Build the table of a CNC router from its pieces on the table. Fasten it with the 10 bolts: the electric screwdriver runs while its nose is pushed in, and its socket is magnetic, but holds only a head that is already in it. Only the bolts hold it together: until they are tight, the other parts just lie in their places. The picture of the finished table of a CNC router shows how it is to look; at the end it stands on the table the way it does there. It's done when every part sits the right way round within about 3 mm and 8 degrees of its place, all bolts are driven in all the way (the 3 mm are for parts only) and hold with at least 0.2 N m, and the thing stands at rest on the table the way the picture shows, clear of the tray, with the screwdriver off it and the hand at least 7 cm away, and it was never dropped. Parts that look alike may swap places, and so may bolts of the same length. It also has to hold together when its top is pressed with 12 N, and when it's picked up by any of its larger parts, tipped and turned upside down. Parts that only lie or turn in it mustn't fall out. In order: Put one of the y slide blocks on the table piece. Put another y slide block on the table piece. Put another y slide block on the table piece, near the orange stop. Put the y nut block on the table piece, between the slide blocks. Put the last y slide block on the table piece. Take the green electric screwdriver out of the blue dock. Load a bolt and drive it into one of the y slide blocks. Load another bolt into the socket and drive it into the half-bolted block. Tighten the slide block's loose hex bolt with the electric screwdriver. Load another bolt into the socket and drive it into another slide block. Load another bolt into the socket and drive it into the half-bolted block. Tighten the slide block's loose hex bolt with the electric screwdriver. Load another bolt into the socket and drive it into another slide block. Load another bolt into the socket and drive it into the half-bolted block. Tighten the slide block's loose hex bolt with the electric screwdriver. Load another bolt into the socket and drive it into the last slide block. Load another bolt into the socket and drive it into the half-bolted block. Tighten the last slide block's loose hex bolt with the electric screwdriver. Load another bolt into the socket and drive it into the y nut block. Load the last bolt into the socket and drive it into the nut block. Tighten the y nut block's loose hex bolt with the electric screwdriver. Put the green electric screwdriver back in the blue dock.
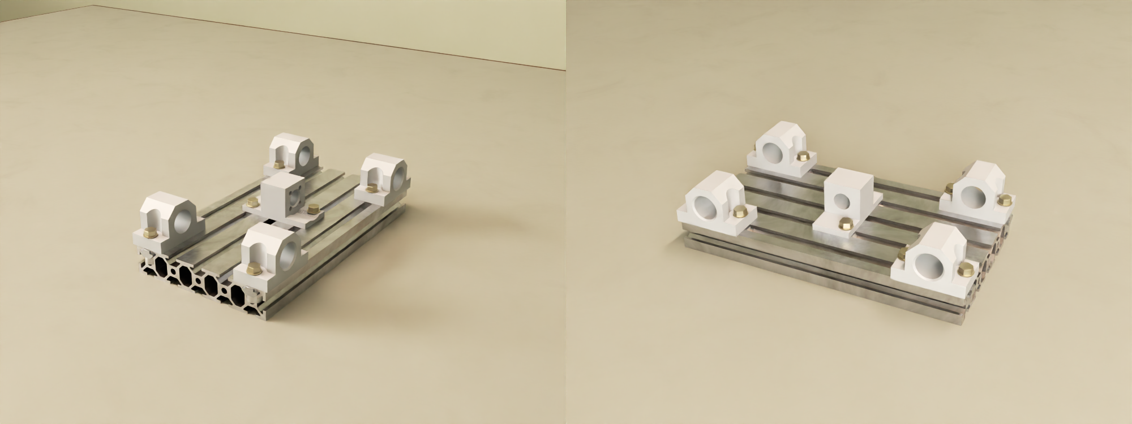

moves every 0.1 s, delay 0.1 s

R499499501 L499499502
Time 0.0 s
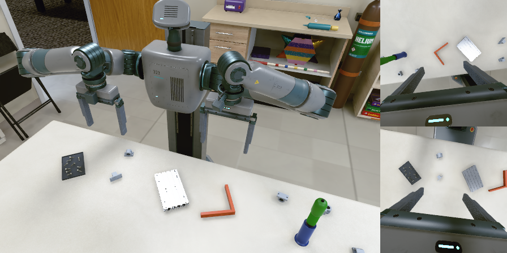C539 R428645433500600500594500465128e360601476 L529639405499600500406499535128e602610427

hold
hold
hold
R500499502
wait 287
B498503500
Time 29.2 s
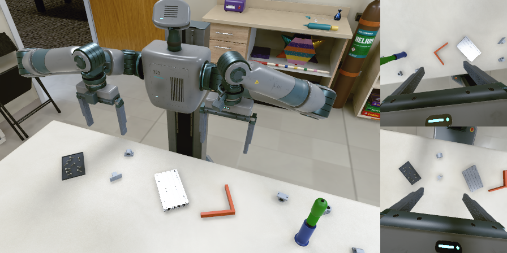C539 R428645433500600500594500465128e360601476 L529639405499600500406499535128e602610427

B492513500
B484526500
L505499502 B479536500
B477538500
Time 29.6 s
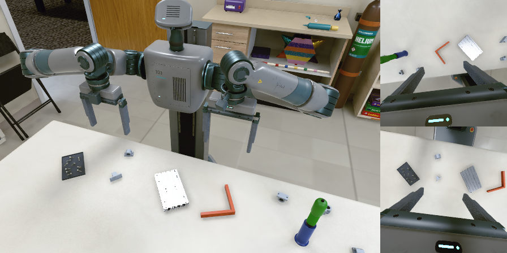C539 R439645435500600500594500465128e371601478 L540639408500600500406500535128e613610430

B481532500
B489519500
hold
hold
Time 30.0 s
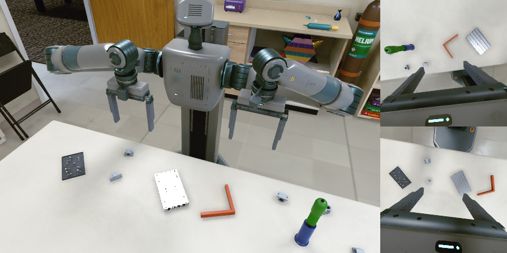C539 R452644437499600500594501465128e382601480 L553639410498600500406499535128e623609431

hold
hold
hold
hold
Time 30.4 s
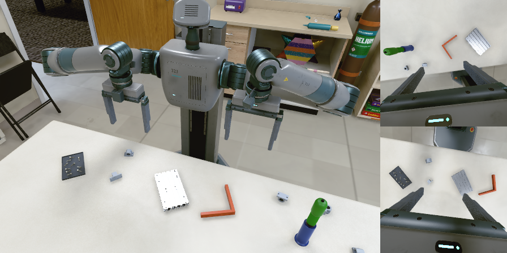C539 R449645437500600500594500465128e381601480 L550639409499600500406500535128e623610431

hold
hold
hold
hold
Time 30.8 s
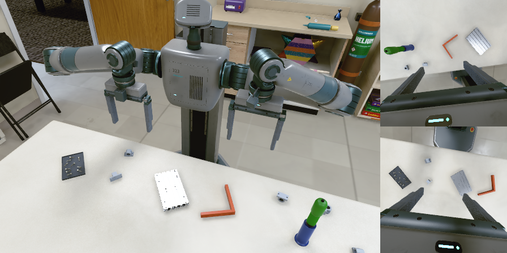C539 R450645437500600500594500465128e381601480 L550639409499600500406499535128e623610431

hold
hold
hold
hold
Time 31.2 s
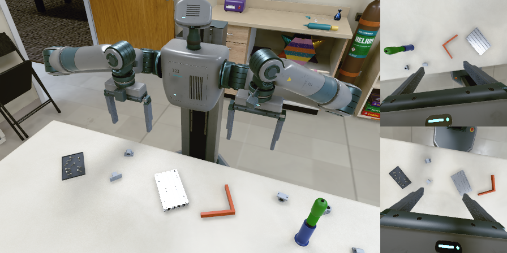C539 R450645437500600500594500465128e382601480 L551639409499600500406499535128e623610431

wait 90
L499499501
L498500501500501501500
L497501499499502502500
L495501498499503503500
L494502497498504504500
L492503496497505506500e505503503
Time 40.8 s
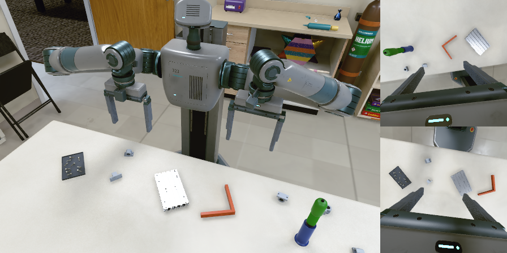C539 R450645437500600500594500465128e382601480 L550640408496600499407497537128e624611431

L490504494497506507500
L489504492496507508500e508504505
L487504490495508510500
L486504489493509511500e511506507
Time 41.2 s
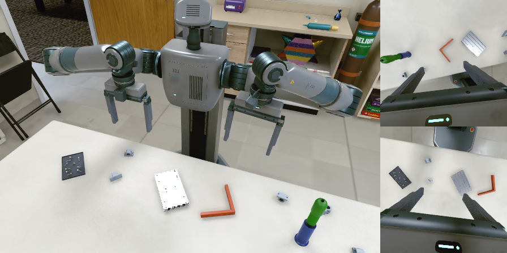C539 R450645437500600500594500465128e382601480 L547641406489599496410492543128e626612433

L485504487492510512500
L485503486491512512500e513507508
L484502484489513513500
L483500482487514513500e514508511
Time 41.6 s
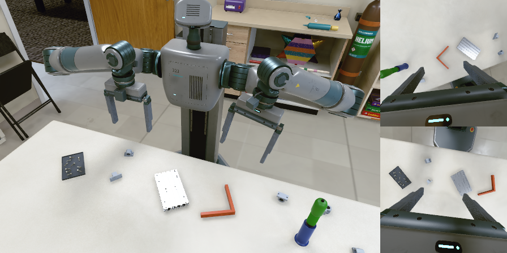C539 R450645437500600500594500465128e381601480 L542643401476597490417485554128e630614436

L483499480485514514500
L484496478483515514500e516510513
L484493477481515514500
L485491476479516513500e517510515
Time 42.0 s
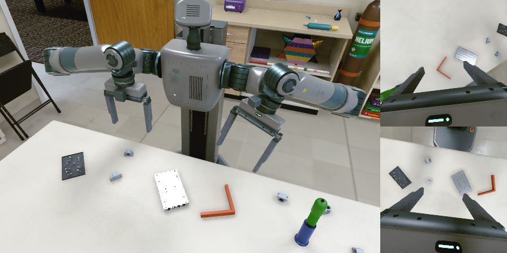C539 R450644437500600500594500465128e381601480 L537642394457588479432484571128e635617440

L487489475477516513500
L489485474474516513500e519512518
L491481475471516512500
L493478476468515511500
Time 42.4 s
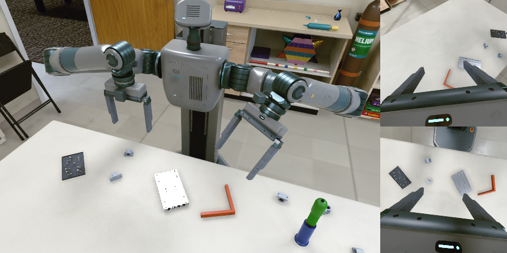C539 R450644437500600500594500465128e382601480 L533639385441574466447497585128e641621445

L496474477466515510500e520513522
L499470478463514509500
L503466480461512508500
L506463482459511507500e520513525
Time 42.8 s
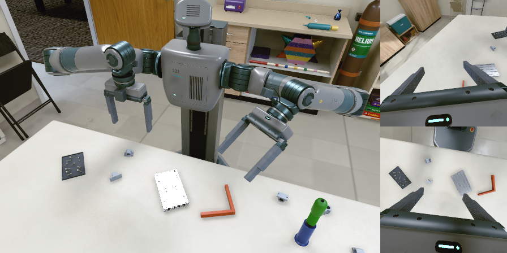C539 R450645437500600500594500465128e382601480 L532630377428551453461526588128e647625452

L510460485457509506500
L513456488455506505500
L516453492453504504500
L517448497452502503500
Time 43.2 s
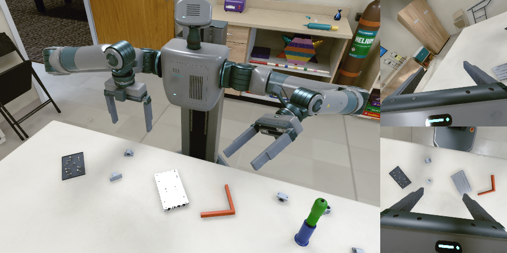C539 R450645437500600500594500465128e381601480 L536618372422521441465563569128e653629460

L516444503451501503500
L513443512452501503500
L508446520455502502500
L502453528459505502500
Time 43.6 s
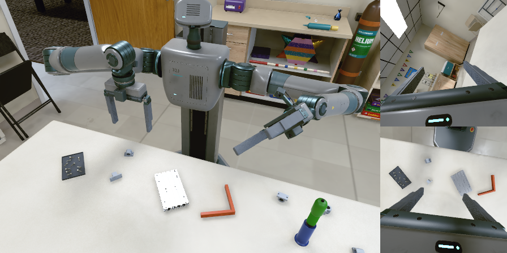C539 R450645437500600500594500465128e381601480 L541600374421487441464589529128e657632467

L496461535463507501500
L490470541466510499500
L485480546469512497500
L481491550472515494500
